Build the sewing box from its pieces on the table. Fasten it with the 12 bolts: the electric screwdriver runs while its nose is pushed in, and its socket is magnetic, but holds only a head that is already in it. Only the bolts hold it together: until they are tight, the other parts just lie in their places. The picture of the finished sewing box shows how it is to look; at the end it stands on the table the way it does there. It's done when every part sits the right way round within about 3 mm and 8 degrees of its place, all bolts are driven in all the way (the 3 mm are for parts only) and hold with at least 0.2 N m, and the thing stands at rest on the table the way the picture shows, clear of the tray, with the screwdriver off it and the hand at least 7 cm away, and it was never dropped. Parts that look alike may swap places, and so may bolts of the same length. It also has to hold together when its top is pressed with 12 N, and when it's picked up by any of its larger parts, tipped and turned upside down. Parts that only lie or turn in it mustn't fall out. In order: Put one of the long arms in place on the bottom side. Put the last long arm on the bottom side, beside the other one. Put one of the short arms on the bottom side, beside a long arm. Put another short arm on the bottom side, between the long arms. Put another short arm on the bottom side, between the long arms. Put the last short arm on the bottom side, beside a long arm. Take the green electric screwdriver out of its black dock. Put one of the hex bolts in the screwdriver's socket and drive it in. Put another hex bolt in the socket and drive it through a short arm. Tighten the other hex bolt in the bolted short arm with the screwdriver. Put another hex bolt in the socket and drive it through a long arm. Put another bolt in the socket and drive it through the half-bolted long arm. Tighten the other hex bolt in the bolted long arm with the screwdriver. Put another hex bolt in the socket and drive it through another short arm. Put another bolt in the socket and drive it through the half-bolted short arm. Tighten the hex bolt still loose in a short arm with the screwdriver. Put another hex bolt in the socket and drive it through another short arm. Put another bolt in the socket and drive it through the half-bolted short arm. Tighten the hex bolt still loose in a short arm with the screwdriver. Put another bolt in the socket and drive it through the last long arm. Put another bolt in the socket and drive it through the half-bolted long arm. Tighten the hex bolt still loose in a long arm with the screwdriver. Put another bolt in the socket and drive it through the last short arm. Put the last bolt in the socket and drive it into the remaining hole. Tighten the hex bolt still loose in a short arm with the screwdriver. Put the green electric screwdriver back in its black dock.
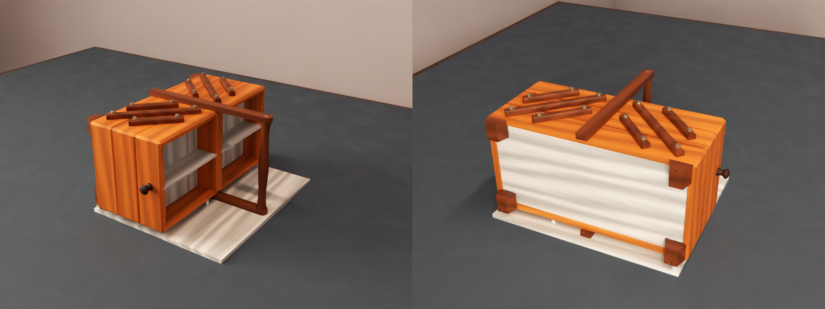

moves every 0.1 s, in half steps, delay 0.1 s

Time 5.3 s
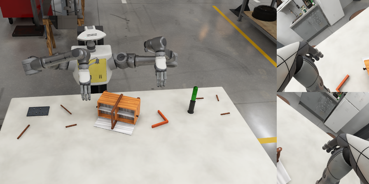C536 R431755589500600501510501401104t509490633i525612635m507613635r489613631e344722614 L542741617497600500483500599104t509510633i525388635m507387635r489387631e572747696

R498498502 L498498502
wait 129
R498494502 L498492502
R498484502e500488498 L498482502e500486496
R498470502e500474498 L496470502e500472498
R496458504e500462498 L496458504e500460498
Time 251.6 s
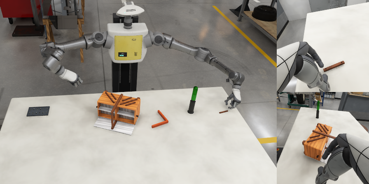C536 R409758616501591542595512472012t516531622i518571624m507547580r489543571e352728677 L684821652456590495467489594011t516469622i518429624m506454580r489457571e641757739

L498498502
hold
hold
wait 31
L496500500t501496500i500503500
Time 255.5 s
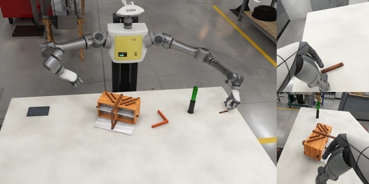C536 R409758616501591542595512472012t516531622i518571624m507547580r489543571e352728677 L680824648456590494463488592004t517464621i519434622m507453578r489456569e640758740

L469522478498494500500t500497500m500500497r500500497
L485516489500496500500t499504502i499497502m500500502r500500503
L492512495m500501504
Lm500500505
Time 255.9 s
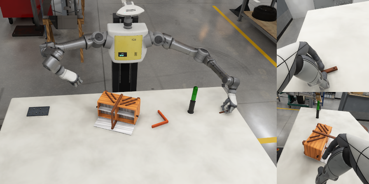C536 R409758616501591542595512472012t516531622i518571624m507547580r489543571e352728677 L676828644456590492460488591005t517465622i519434623m507454578r489457570e640760740

hold
Lm500499501
L500498502
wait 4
L498500502
hold
hold
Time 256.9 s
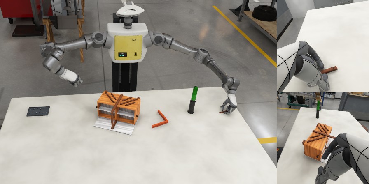C536 R408758616501591542595512472012t516531622i518571624m507547580r489543571e352728677 L676829644457590492459489591006t517466623i518433624m507453580r489456571e640760740

hold
Lt500497500i500502500
Lt500498500i500501500
Lt500495499i500504499m500500498r500500498
Lt501493498i501506498m500500496r500500497
L498500502t501494498i501506498r500500497
Lt500495499i501505499m500500497r500500497
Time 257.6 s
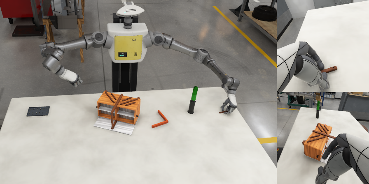C536 R409758616501591542595512472012t516531622i518571624m507547580r489543571e352728677 L676829644457590492460489591000t518459621i519438622m507453576r489456569e640760740

L500498502t500498500i500502500m500500497r500500497
Lt500497499i500503499m500500497r500500497
L498500502t500496499i500504499m500500497r500500497
Lm500500497r500499497
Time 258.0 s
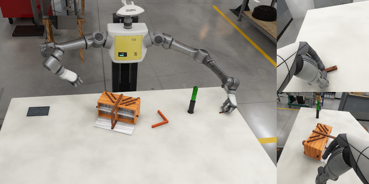C536 R408758616501591542595512472012t516531622i518571624m507547580r489543571e352728677 L676829644457590492459489591000t518459621i519438622m507453573r489456565e640760740

Lm500500497r500499497
Lm500500497r500499497
Lm500499498r500499498
Lm500499498r500499498
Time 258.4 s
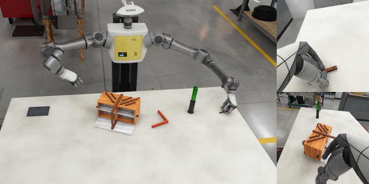C536 R408758616501591542595512472012t516531622i518571624m507547580r489543571e352728677 L676829644457590492459489591000t518459622i519439623m507453570r489455562e640760740

Lm500499499r500498499
Lm500499499
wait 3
Le478556495
hold
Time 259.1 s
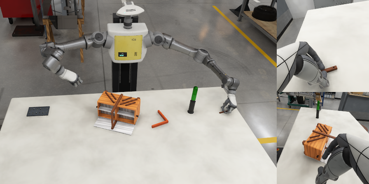C536 R408758616501591542595512472012t516531622i518571624m507547580r489543571e352728677 L676829644457590492460489591000t518459622i519439623m507452568r489453560e638765739

L500504504t500495498i501505498
Lt500495498
Lt500495498
Lt500495499
L500500504t500495499
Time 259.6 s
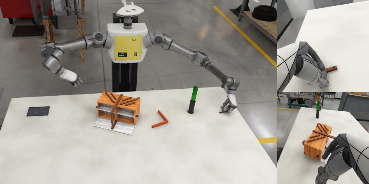C536 R408758616501591542595512472012t516531622i518571624m507547580r489543571e352728677 L676829644457590492459489591000t518459622i519439623m507452568r489453560e637767739

L500498504
L498490502t500495498
L496478502t500495498
L484460501498502500500t500495498
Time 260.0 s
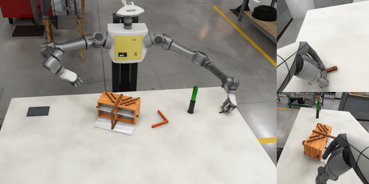C536 R409758616501591542595512472012t516531622i518571624m507547580r489543571e352728677 L676827644457590492459489591000t518459622i519439623m507452568r489453560e638766740

L466440500500506500500t500495498
L450424497500510500500t500495498
L438416494500512500500t500495498
L434414496500512500500t500495498
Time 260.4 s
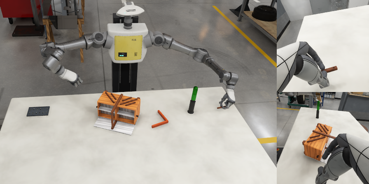C536 R409758616501591542595512472012t516531622i518571624m507547580r489543571e352728677 L666812643457590494465489593000t518459622i519439623m507452568r489453560e640760746

L436414496500512502500t500495498
L438412494500512502500t500495498
L440412494500512502500t500495498
L438412494500512502500t500495498
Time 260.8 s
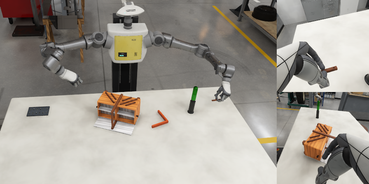C536 R409758616501591542595512472012t516531622i518571624m507547580r489543571e352728677 L653794642457590498473489596000t518459622i519439623m507452568r489453560e643752749

L436412496500512502500t500495498
L434412498500512502500t500495498
L436412498500512502500t500495498e505458486
L436414496500512502500t500495498
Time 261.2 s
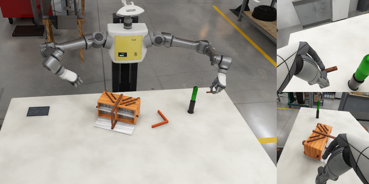C536 R408758616501591542595512472012t516531622i518571624m507547580r489543571e352728677 L638773641457590502482489598000t518459622i519439623m507452568r489453560e644743748

L434418496500514502500t500495498
L426434495500514502500t500495498
L414454494500516502500t500495498
L404470492500518502500t500495498
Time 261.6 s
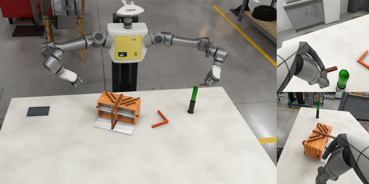C536 R408758616501591542595512472012t516531622i518571624m507547580r489543571e352728677 L623762640457590507492489599000t518459622i519439623m507452568r489453560e644738744

L398484489500520502500t500495498
L398496489498520502500t500495498
L396506491498520500500t500495498
L396512493500520502500t500495498
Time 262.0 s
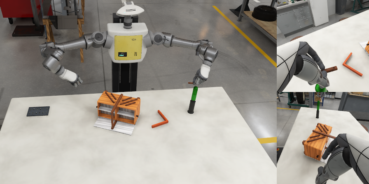C536 R408758616501591542595512472012t516531622i518571624m507547580r489543571e352728677 L601761637459590513507489599000t518459622i519439623m507452568r489453560e643741735

L394514495500520502500t500495498i501506497
L394514495500518502500t500495498
L396512493500518502500t500495498
L396512491498520502500t500495498
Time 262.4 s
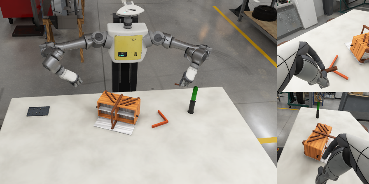C536 R408758616501591542595512472012t516531622i518571624m507547580r489543571e352728677 L578764636461590519521488597000t518459622i519439623m507452568r489453560e640746723

L394514491498520502500t500495498
L396514491500518500500t500495498
L396512491500518500500t500495498
L396512493498520502500t500495498
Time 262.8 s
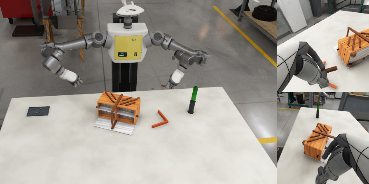C536 R408758616501591542595512472012t516531622i518571624m507547580r489543571e352728677 L556768633464590525535488593000t518459622i519439623m507452568r489453560e632752707

L394514493498520502500t500495498
L396514493500518502500t500495498
L398514495500518502500t500495498
L398512497498518502500t500495498
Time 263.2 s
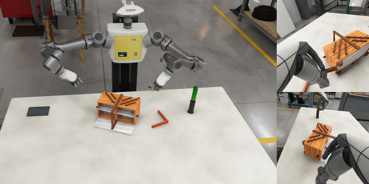C536 R408758616501591542595512472012t516531622i518571624m507547580r489543571e351728677 L530772631468590531551488585000t518459622i519439623m507452568r489453560e621757691

L398510497498518500500t500495498
L398510495498518500500t500495498
L398510495500518502500t500495498
L400512495500518502500t500495498
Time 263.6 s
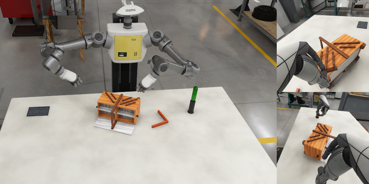C536 R408758616501591542595512472012t516531622i518571624m507547580r489543571e351728678 L511774630473590535561488578000t518459622i519439623m507452568r489453560e605759677

L400514493498520502500t500495498
L398514491498520502500
L400514491498518502500
L400516491498518502500
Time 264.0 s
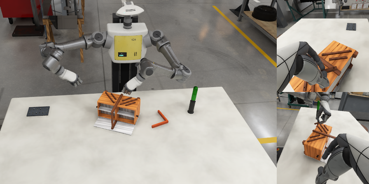C536 R408758616501591542595512472012t516531622i518571624m507547580r489543571e351728678 L488777627478590538572488568000t518459622i519439623m507452568r489453560e587760665

L398514491498518502500
L398514491498518502500
L400518493498516502500
L416522496500514502500
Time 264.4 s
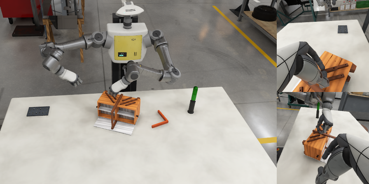C536 R408758616501591542595512472012t516531622i518571624m507547580r489543571e351727678 L466781625484590541581488557000t518459622i519439623m507452568r489453560e567758658

L444526498498510502500
L472524498498504502500
L494512500
L502504500
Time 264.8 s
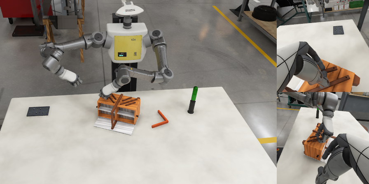C536 R408758616501591542595512472012t516531622i518571624m507547580r489543571e351727678 L458786624486590542584489553000t518459622i519439623m507452568r489453560e559760657

hold
hold
hold
hold
